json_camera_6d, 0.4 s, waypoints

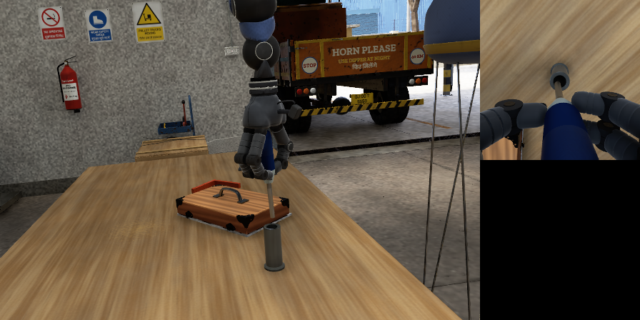R 63 35 915, 7 97 22, -65 22 -73, 21, tips 0 -23 157, 15 20 159, -15 21 160. Base. Camera 1222, -8 -97 -23
{"arm": {"position": [0.063, 0.035, 0.915], "rotation": [0.755, 0.091, -0.649, -0.651, 0.215, -0.728], "gripper": 0.021, "thumb": [0.000, -0.023, 0.157], "index": [0.015, 0.020, 0.159], "middle": [-0.015, 0.021, 0.160]}, "base": [0.000, 0.000, 0.000]}

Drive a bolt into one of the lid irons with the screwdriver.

{"arm": {"position": [0.063, 0.029, 0.914], "rotation": [0.756, 0.092, -0.648, -0.650, 0.222, -0.727], "gripper": 0.006, "thumb": [0.000, -0.008, 0.150], "index": [0.015, 0.008, 0.154], "middle": [-0.015, 0.008, 0.153]}, "base": [0.000, 0.000, -0.001]}
